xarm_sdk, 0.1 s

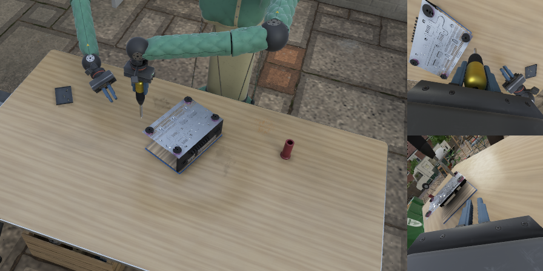R 756 -357 128, 58 76 -29, 65 -64 -41, 12. L 830 -184 314, 0 0 -100, 0 -100 0, 37. Base. Camera 1972 364 1554, -62 -15 -77, -31 95 7
right.set_servo_cartesian([756.2, -357.5, 127.9, -125.4, -59.8, -5.5])
right.set_gripper_position(93)
left.set_servo_cartesian([830.2, -183.6, 314.0, 179.7, 0.1, 0.0])
left.set_gripper_position(283)
base.move(0.0, 0.0, 0.0)

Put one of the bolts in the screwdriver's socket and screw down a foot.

right.set_servo_cartesian([754.4, -380.0, 121.1, -124.1, -45.7, -10.1])
left.set_servo_cartesian([852.1, -142.0, 310.1, 179.9, 0.1, 0.0])
left.set_gripper_position(12)
base.move(0.0, -0.1, 0.0)
